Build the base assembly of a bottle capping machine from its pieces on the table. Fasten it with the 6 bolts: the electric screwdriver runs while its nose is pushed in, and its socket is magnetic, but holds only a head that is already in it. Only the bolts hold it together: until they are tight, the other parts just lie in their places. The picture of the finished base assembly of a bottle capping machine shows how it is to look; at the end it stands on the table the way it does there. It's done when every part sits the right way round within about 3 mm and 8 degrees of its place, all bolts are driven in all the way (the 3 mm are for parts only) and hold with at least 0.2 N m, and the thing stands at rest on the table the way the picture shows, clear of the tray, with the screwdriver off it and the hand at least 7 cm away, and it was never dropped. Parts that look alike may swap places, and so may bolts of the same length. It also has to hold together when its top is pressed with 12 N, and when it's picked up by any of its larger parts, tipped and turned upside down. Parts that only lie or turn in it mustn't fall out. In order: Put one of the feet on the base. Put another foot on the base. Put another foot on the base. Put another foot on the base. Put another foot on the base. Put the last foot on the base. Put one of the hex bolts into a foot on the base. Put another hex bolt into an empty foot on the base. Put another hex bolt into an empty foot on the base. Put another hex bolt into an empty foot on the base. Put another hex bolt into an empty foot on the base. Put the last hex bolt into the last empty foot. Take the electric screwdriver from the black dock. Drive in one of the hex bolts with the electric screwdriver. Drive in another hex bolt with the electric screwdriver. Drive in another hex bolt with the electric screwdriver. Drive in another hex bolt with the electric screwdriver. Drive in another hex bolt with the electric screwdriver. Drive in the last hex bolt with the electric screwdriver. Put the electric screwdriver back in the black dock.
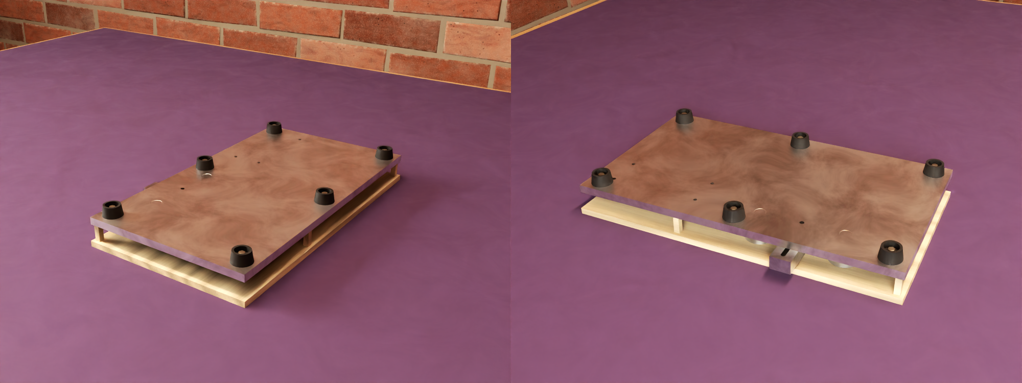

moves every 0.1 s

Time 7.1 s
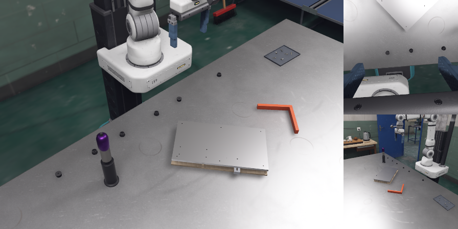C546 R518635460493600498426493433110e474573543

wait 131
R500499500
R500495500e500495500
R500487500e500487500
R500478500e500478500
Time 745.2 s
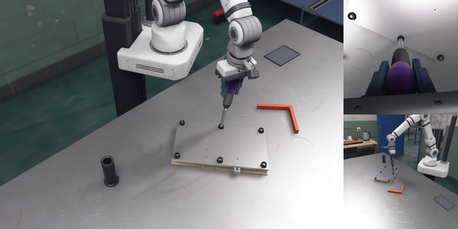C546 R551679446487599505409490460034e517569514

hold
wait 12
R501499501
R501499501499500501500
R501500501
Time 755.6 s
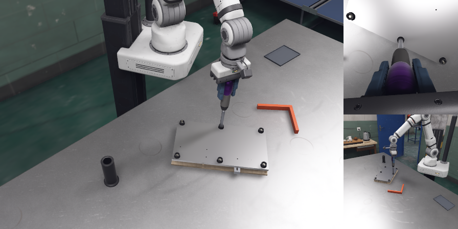C546 R549682448492600501408493460034e515568516

hold
hold
R500505500
hold
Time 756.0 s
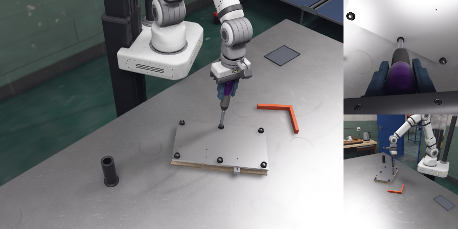C546 R549682448492600501408493460034e515568516

R500506500
hold
R500505500
hold
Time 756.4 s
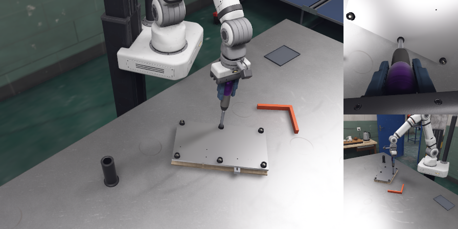C546 R549682448492600501408493460034e515568516

hold
hold
hold
hold
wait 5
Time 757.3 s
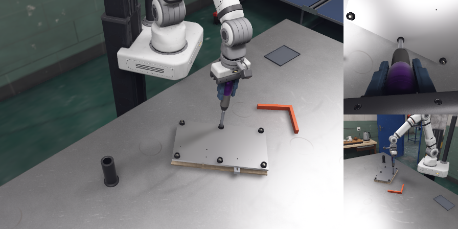C546 R549682448492600501408493460034e515568516

hold
hold
hold
hold
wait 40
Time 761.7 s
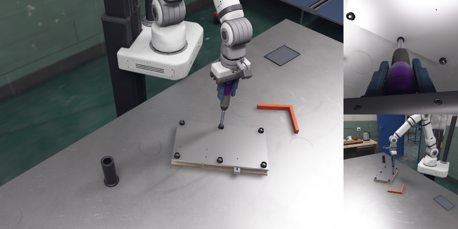C546 R549682448492600501408493460034e515568516

hold
hold
R500504500
R500501500
R499496500
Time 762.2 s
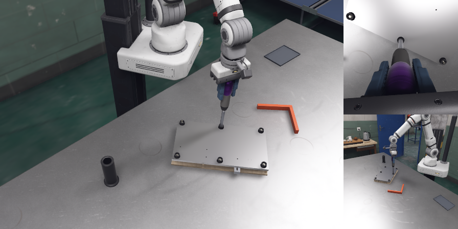C546 R549682448492600501408493460034e515568516

R496488501
R488483502
R474480504
R463486506
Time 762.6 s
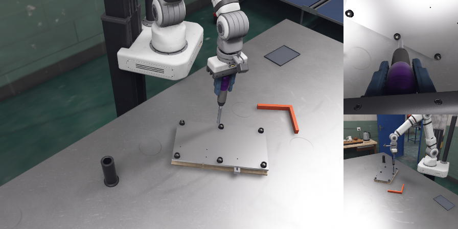C546 R545676448492600501408493460034e511566520

R456493507
R455498508
R459500507
R466501506
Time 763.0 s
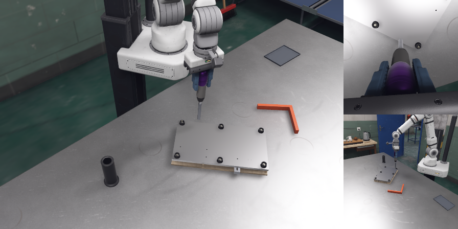C546 R529675451493600501408494460034e505564526

R475500504
R483501503
R490501502
R495500501
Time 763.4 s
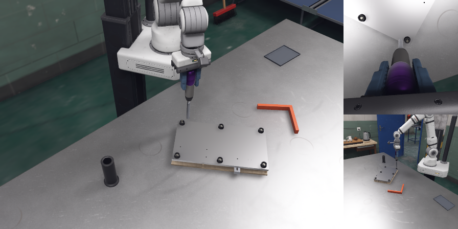C546 R520676453492600501408493460034e503563528

hold
hold
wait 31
R499499501
R496500503498500498500
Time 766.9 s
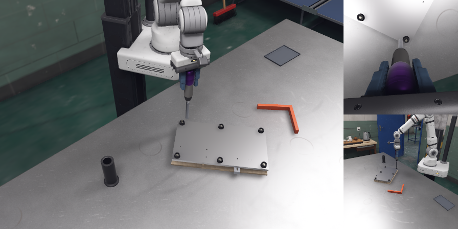C546 R519676453492600501408493460034e503563528

R492501505496500497500
R487502508494500495500
R485503509493500494500
R485504509493500494500
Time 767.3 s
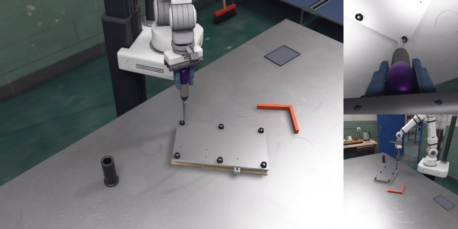C546 R515677455499600494408496461034e500562533

R487504508494500496500
R491503506496500497500
R494503504497500498500
hold
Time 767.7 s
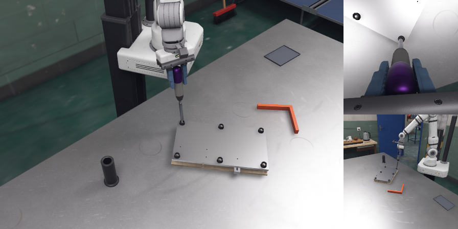C546 R511678458503599488408498461034e499561537

hold
hold
hold
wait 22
R499499501499500499500
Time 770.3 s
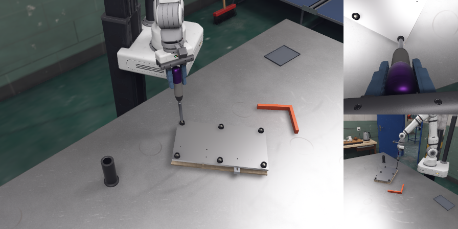C546 R510678458504599487408498461034e499561538

R499500501
R499501501
R500503500
R500503500
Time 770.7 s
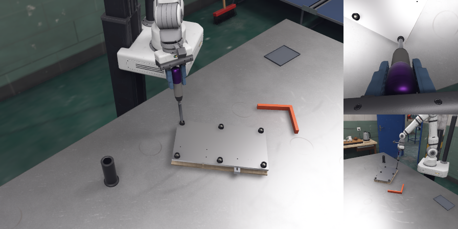C546 R510679458504599486408498461034e499561538

R500502500
hold
R500502500
hold
hold
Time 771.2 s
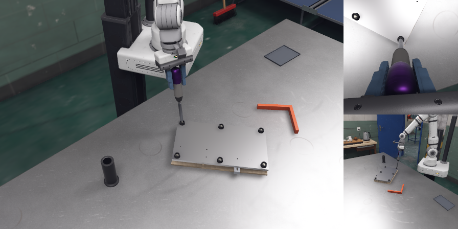C546 R510679458505599486408499461034e498561537

hold
hold
hold
hold
hold
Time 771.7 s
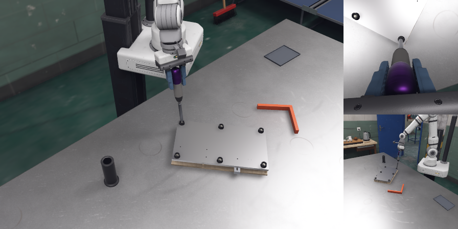C546 R510680458505599486408499461034e499561537

hold
hold
hold
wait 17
R500499500
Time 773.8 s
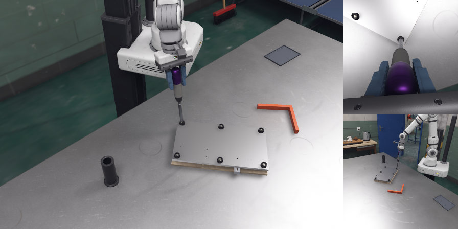C546 R510680458505599486408499461034e499561537

R500498500
R501497498501500501500
R503497496503500502500
R505498494505500504500
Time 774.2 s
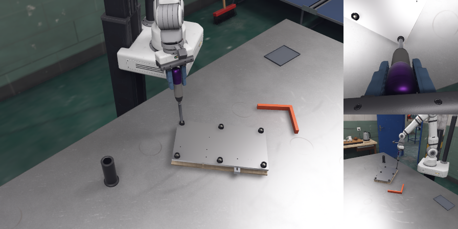C546 R510679458504599487408498461034e499561536

R506498492506500505500
R507498491506500505500
R507497491506500505500
R506498492506499505500
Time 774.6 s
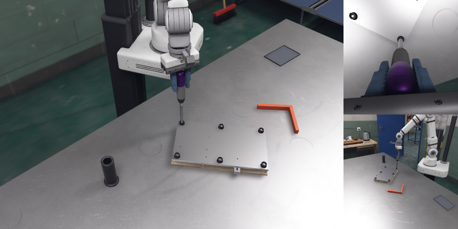C546 R513679454496600496408495461034e500563530

R505498493505499504500
R503499496503500502500
R502498498
hold
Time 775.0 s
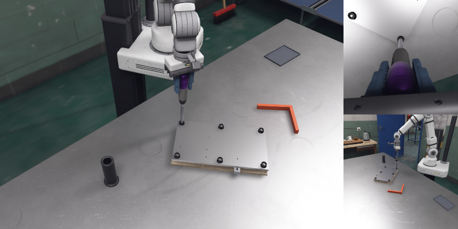C546 R515679452492600501409493460034e502564526

R500499500500500500500
hold
hold
hold
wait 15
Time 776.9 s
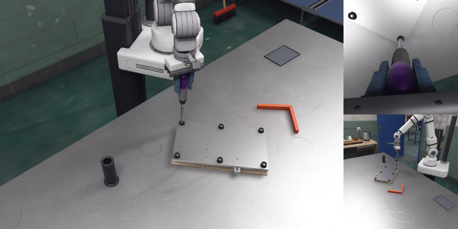C546 R515679452492600501409493460034e502564526

R499499499501500499500
R499500499
R499502499
hold
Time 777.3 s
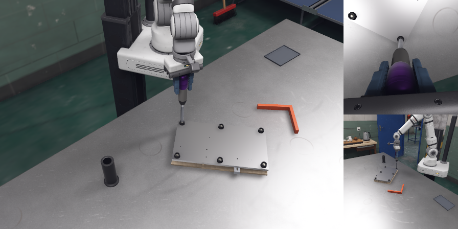C546 R514680452493600502408495460034e502564525

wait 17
R500500500
R500502500
R500504500
R500505500
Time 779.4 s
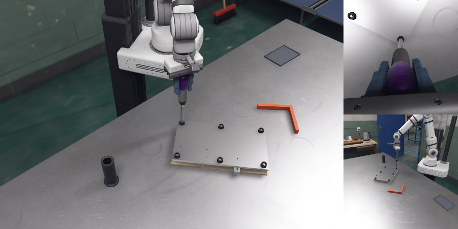C546 R514680452493600502409495460034e502564524

R500505500
hold
R500504501
R500504501
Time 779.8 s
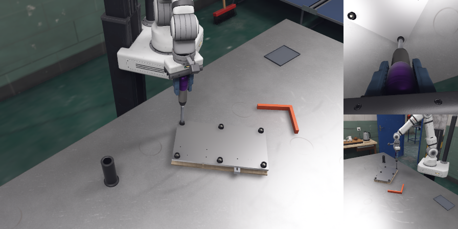C546 R514680452493600502409495460034e502564524

R500505500
hold
hold
hold
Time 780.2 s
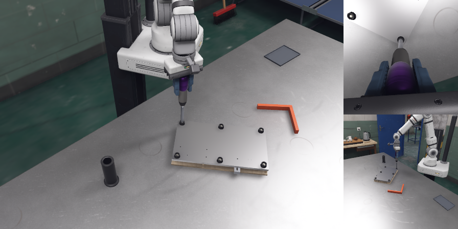C546 R514681452493600502409495460034e502564524

R500505501
hold
hold
R500505500
